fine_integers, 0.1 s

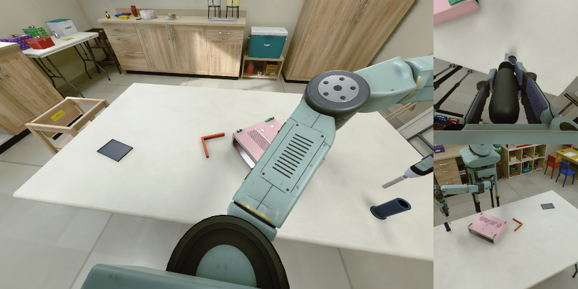R 521 -522 261, -5 0 -100, 34 -94 -2, 32. Base. Camera 233 10 577, 65 9 -75, 13 -99 0
52090,-52189,26058,-30864,-5407,723,3193,0,0,0

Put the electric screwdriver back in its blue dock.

49193,-54945,26016,-31078,-4127,717,0,-10,-6,-3
